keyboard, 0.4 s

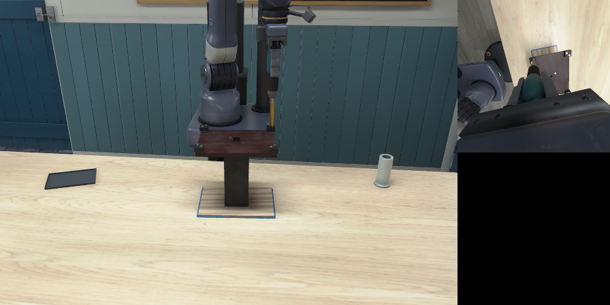R 114 283 1089, 1 100 1, 6 1 -100, 34. Base. Camera 649, 0 43 90, 100 1 0

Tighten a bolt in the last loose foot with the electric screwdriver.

> r4 s1 x34
